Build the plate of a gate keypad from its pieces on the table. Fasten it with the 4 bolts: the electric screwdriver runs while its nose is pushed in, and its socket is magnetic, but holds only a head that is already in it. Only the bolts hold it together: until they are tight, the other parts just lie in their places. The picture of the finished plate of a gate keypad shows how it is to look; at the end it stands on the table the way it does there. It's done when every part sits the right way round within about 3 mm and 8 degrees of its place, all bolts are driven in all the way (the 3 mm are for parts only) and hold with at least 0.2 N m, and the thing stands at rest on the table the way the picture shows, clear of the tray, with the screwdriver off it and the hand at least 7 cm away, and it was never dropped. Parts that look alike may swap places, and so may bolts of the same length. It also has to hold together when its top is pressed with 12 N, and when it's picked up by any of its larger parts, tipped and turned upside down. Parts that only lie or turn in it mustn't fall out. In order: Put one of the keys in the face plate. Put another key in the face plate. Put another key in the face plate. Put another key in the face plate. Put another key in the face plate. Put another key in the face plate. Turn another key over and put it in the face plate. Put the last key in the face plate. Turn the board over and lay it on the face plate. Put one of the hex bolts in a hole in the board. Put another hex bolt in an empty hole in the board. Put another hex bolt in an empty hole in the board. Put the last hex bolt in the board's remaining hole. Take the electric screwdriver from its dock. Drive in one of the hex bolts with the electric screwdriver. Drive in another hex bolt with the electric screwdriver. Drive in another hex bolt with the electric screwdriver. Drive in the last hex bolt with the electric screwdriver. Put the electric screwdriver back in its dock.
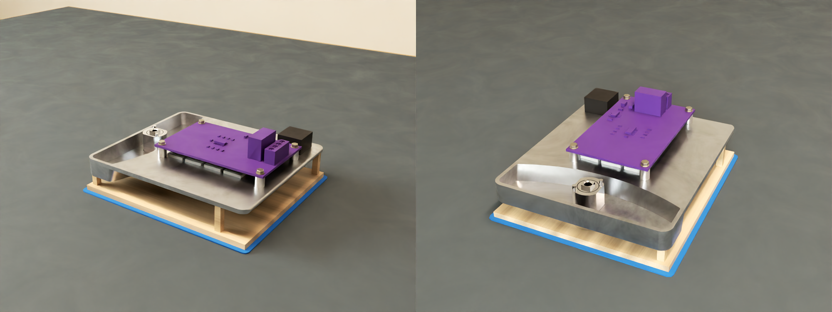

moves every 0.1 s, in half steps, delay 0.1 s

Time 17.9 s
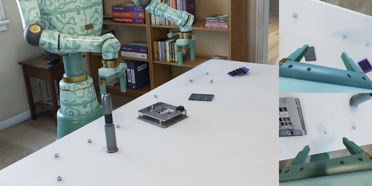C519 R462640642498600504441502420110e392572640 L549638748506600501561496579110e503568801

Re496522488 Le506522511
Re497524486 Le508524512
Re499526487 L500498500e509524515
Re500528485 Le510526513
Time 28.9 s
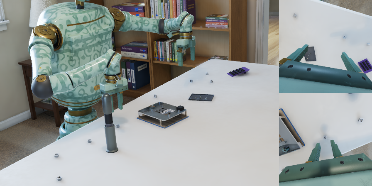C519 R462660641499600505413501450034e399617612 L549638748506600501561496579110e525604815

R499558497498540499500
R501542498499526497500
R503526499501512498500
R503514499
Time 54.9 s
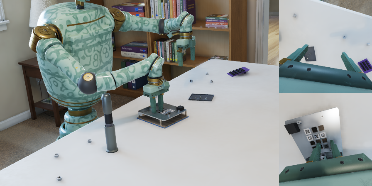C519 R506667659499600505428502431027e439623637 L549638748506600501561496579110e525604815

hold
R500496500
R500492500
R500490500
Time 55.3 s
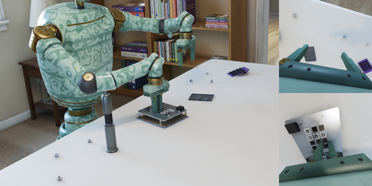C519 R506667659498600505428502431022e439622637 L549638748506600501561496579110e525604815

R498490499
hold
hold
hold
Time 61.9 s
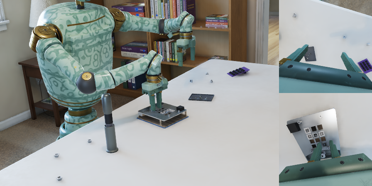C519 R503662657499600505427503432026e436621633 L550639748506600501561496579110e525604815

R425478447500514500500
R411488439502520501500
R404498438501522503504e409500443
R404504438501522503500
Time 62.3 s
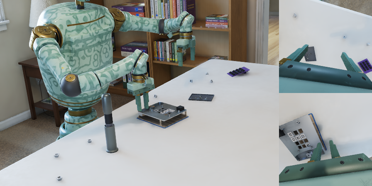C519 R485659645500600505418503442028e419619620 L549638748506600501561496579110e525604815

R406504435499522502505
R406504430499524502500
R406506428501524503500e396490470
R407506431501524503500
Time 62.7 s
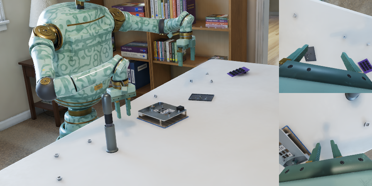C519 R465660631501600505410503457033e397617612 L549638748506600500561496579110e525604815

R406506435499522502500
R404508434499522502500
R408512436500520500504
R422520444500518500500
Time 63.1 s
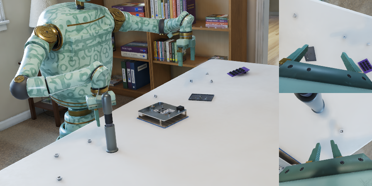C519 R445662617502600505404503472035e374611609 L549638748506600501561496579110e525604815

R440528458499514502500
R460530472499510502497
R479524487
R492516494
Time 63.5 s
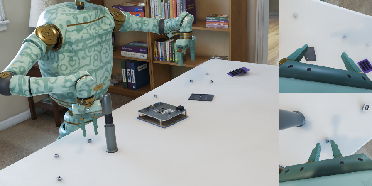C519 R436668611502600504402502479034e365609611 L549638748506600501561496579110e525604815

R494508498e496508505
hold
hold
hold
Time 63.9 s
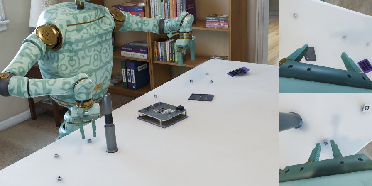C519 R435669610501600504402502479034e364610611 L549638748506600501561496579110e525604815

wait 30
R500502500
R499506502
R499512502
R497516501
R497518501
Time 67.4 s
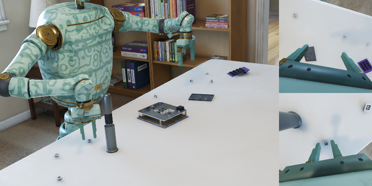C519 R435671610501600504402502479034e364611612 L549638748506600501561496579110e525604815

R497512501
R499506502
R500504500
hold
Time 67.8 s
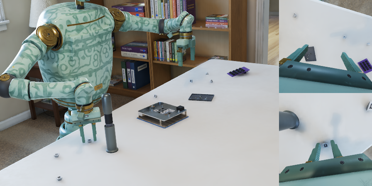C519 R435674611501600504402502479034e364611612 L549638748506600501561496579110e525604815

hold
R500500500502500501496
hold
R500498500500500500496
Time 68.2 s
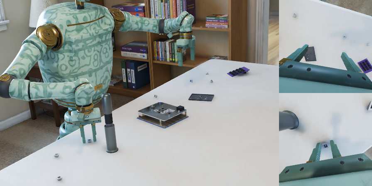C519 R435674610501600505402502480030e364612612 L549638748506600501561496579110e525604815

hold
R499498502500500500496
hold
R500500500500500500496
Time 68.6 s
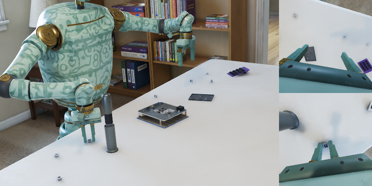C519 R435674610501600505402502480022e364612612 L549638748506600501561496579110e525604815

hold
R498500499500500500496
hold
R499498502500500500496
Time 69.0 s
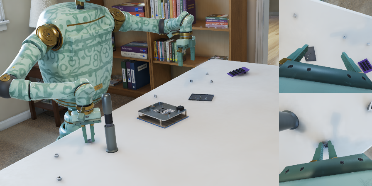C519 R435674610501600505402502480016e364612612 L549638748506600501561496579110e525604815

hold
hold
R500500500
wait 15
R501486503
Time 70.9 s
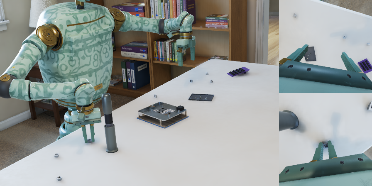C519 R435674610501600505402502479016e364612612 L549638748506600501561496579110e525604815

R508466506
R518440514500496500500
R529416525500490500500
R544414536500486500500
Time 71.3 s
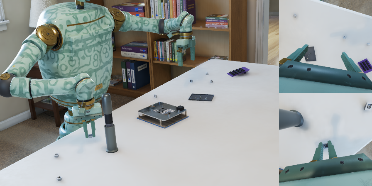C519 R438665612501600505403502477016e367609610 L549638748506600501561496579110e525604815

R559428546500484500500
R573450554500484500500
R583472561500482500500
R590488566500482500500
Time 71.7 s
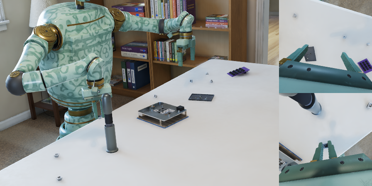C519 R451651622501600505406502466016e386609608 L549638748506600501561496579110e525604815

R591494568500482500500e610522518
R590498570501482498500
R590500570499482497500
R588498569499482497500
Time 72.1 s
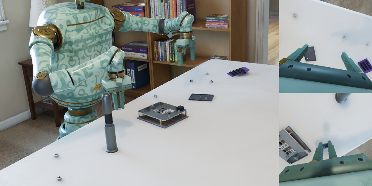C519 R471651637499600505412502453016e410612612 L549638748506600501561496579110e525604815

R589496567501482498500e597510547
R589498567501482498500
R590502566499482497500
R590510564499484497500e580514572
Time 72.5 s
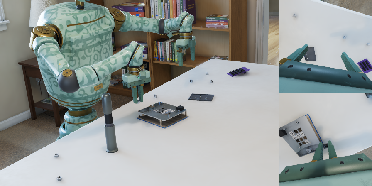C519 R491650651499600504419501442016e431613624 L549639748506600501561496579110e525604815

R582522562502484496500
R571536553502486496500
R555550540499488497500
R537548526499492497500
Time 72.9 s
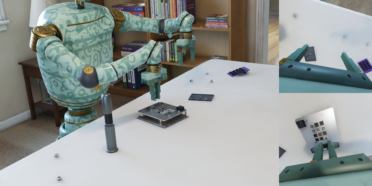C519 R508656663498600504426502433016e444617639 L550639748506600501561496579110e525604815

R520536515
R510522506
R506512502501500498500
hold
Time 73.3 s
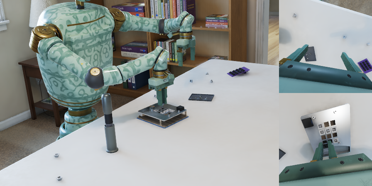C519 R513663666499600504428502431016e445620644 L549638748506600501561496579110e525604815

R500502500
hold
hold
R499498502
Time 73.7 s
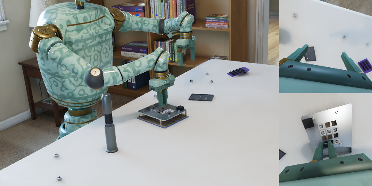C519 R513663666499600504428502431016e445620644 L549639748506600501561496579110e525604815

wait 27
R498500499
R498504499
R500506500
R500506500
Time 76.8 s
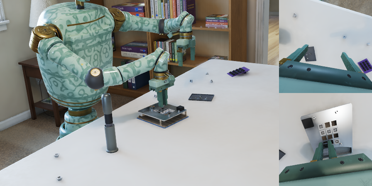C519 R513664666499600504428502431016e445620644 L549638748506600501561496579110e525604815

R500506500
R498508499
R497508501
R499506502
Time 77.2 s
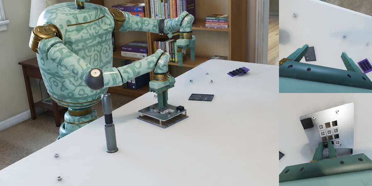C519 R513666666499600504428502431016e445621645 L549638748506600501561496579110e525604815

R499506502
R499506502
R498506499
R500496500
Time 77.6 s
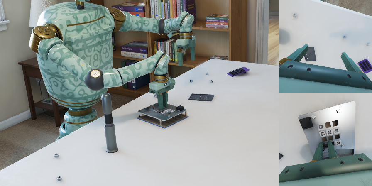C519 R513667666499600504428502431016e445622645 L549638748506600501561496579110e525604815

hold
hold
hold
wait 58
R498500499500500500515
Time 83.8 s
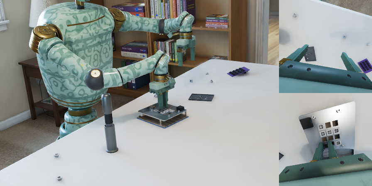C519 R513667666499600504428502431016e445622645 L549639748506600501561496579110e525604815

R498500499500500500506
hold
R499498502
hold
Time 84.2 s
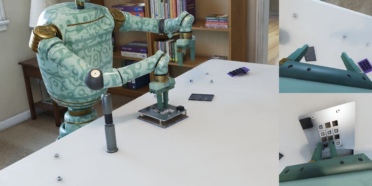C519 R513667666499600504427502431022e445622645 L549639748506600501561496579110e525604815

R499492502
R496486498
R486472492
R472460484503504499505
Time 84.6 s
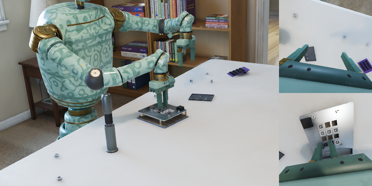C519 R512664665500600504428502431022e444621643 L550639748506600501561496579110e525604815

R444456474504510500500
R417460470508514501500
R400474469510516502500
R392488472510516502500
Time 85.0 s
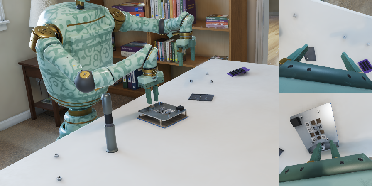C519 R496656660501600509422506438027e432619628 L549638748506600501561496579110e525604815

R388498473512518503500e402508438
R389500471512518503504
R391502465511518505500
R393502460513518505500e387498459
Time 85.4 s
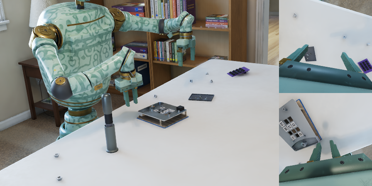C519 R473656653503599516414510450031e410620616 L549638748506600500561496579110e525604815

R394500454513520505500
R395498450513520505500
R399500447513520505500
R402502440513520505500e370464494
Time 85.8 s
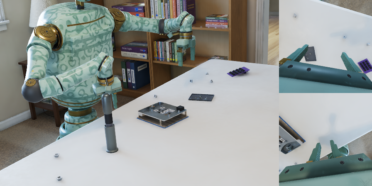C519 R450656643503597525407512464031e383616610 L549638748506600500561496579110e525604815

R406504430513520505505
R413504427513520505500
R421502419512520507500
R430500412512518507500
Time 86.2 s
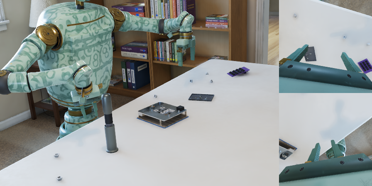C519 R431657627504594534403512480036e359603611 L549638748506600500561496579110e525604815

R438500409511518505500
R443498409510518506500
R449498403510518506503
R455502401510516506500
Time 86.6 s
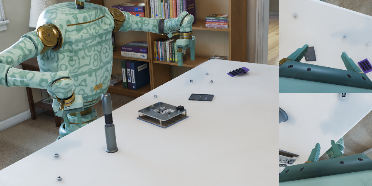C519 R419656608506591541401509494040e351594613 L549638748506600501561496579110e525604815

R455510399510516508494
R457524406510514508500
R462542430508512506500
R468554456504510506500
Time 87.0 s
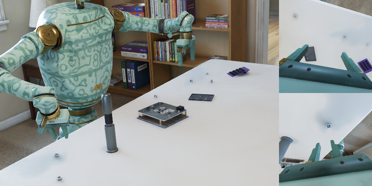C519 R410661588507587548400505506034e355599612 L549638748506600501561496579110e525604815

R479546478500506504500
R488530493501502503500
R496518500
hold
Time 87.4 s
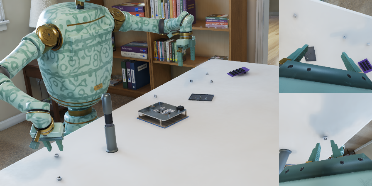C519 R406669585507587549400503509034e357603612 L549638748506600501561496579110e525604815

R500502500
hold
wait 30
R499502502
R498508504
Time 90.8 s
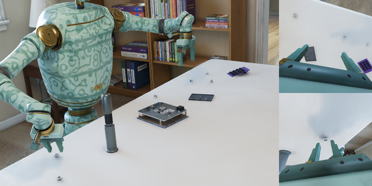C519 R406669585507587549400503508034e357603612 L549638748506600501561496579110e525604815

R497514507
R497516507
R498514506
R498508504
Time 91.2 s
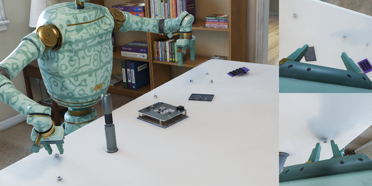C519 R406672586507587549400503508034e357604612 L549638748506600501561496579110e525604815

R501504503
R499502502
hold
hold
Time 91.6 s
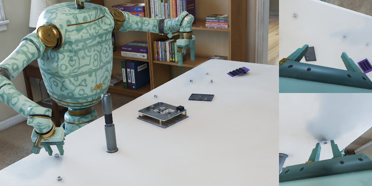C519 R406673587507587549400503508034e357604612 L549638748506600501561496579110e525604815

R499500502500500500496
hold
R500500500500500500496
hold
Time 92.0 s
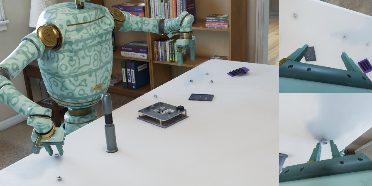C519 R406673587507587549400503508026e357604612 L549638748506600501561496579110e525604815

R500498500500500500496
hold
R499498502500500500496
hold
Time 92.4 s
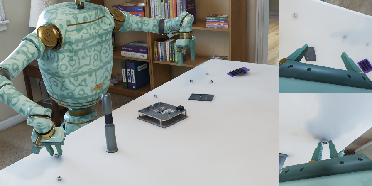C519 R406673587507587549400503508018e357604612 L549638748506600501561496579110e525604815

R500500500500500500496
hold
R500500500500500500496
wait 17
R499496502
R505478504498498499500
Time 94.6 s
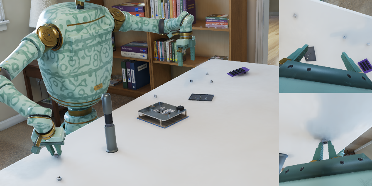C519 R406673587506587549400503508016e357604612 L549638748506600501561496579110e525604815

R511456509498496499500
R519432521498492499500
R525422539500488500500
R532430563500484500500
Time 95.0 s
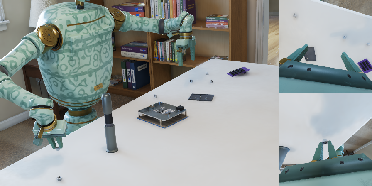C519 R409662590505588547400503504016e355598612 L549638748506600501561496579110e525604815

R536450584500482500500
R538474596500482500500
R541486599500482500500
R547494595500482500500
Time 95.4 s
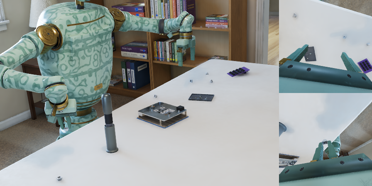C519 R418653608498589546400503491016e354597612 L549638748506600501561496579110e525604815

R555496592500480500500
R564498585501480498500e562556491
R573498580501480498500
R580496572500480500500
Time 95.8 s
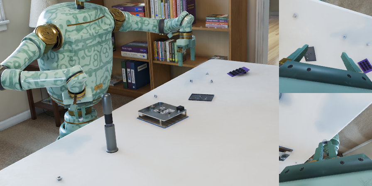C519 R431653627491589545403503476016e367607609 L549638748506600501561496579110e525604815

R584496568500480500500
R587498562500480500500
R592500556500480500500e618530512
R597498547501480498500
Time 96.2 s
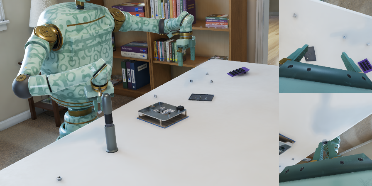C519 R449652640484589543408502462016e392614610 L549638748506600501561496579110e525604815

R602496540501480498500
R604496532501480498500
R604498526501480498500e615498546
R605502524501482498500
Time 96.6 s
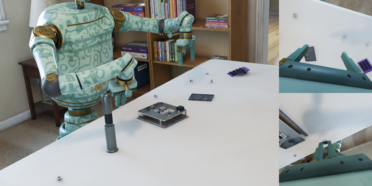C519 R472652648477588541415502448016e418614617 L549638748506600501561496579110e525604815

R607504523501484498500
R606508522501484498500
R597516521501484498500
R580528520501486498500
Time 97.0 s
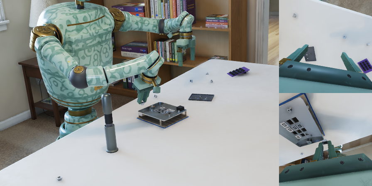C519 R495653653471587539422502437016e442611632 L550639748506600501561496579110e525604815

R561538521501490498500
R537536515
R518528510499498497500
R507520503
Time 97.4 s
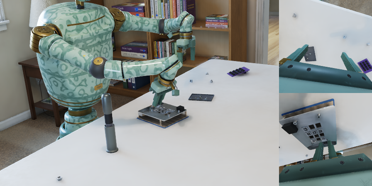C519 R507660657468587537427502432016e452609646 L550639748506600501561496579110e525604815

R502512501
R500504500500500500500
hold
hold
